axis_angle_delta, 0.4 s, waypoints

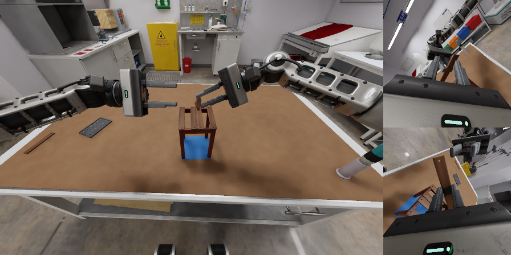R 463 -32 314, -6 90 -43, 38 42 82, 22. L 416 50 359, -4 -100 0, -50 2 -86, 36. Base. Head 0 44. Camera 122 0 527, 72 0 -70, 0 -100 0

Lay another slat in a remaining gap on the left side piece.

right position: 1.4 -0.5 -1.7; rotation: -0.93 -0.25 0.27 17.3; gripper: 1.9
left position: -0.2 0.8 0.0; rotation: 0.47 0.12 -0.88 0.1
base: 0.0 0.0 0.0
